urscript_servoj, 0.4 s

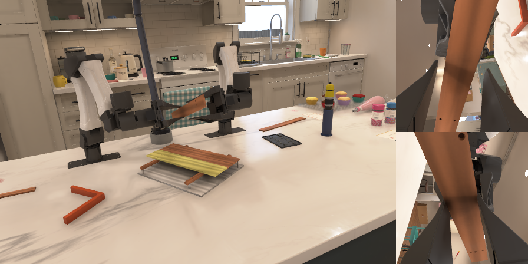R joints 23 3 147 -67 35 77, 312 -12 197, 20 98 8, -34 -1 94, 34. L joints 19 11 128 -50 18 71, 348 16 209, -1 -100 1, 34 -1 -94, 53. Camera 1169 -317 412, -88 38 -30, 41 91 -7
servoj([0.4082, 0.0445, 2.5601, -1.1701, 0.6109, 1.3389]) # right
rq_move(139) # right
servoj([0.3333, 0.1850, 2.2297, -0.8658, 0.3215, 1.2409]) # left
rq_move(73) # left

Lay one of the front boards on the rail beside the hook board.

rq_move(173) # right
servoj([0.3451, 0.1887, 2.2258, -0.8673, 0.3342, 1.2421]) # left
